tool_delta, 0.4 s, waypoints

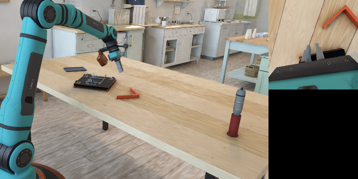R -52 435 1623, 38 92 -7, -18 0 -98, 17. Base. Camera 1297, 2 32 95, 100 -7 0

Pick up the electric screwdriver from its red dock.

R600575509495490514504 B500500500
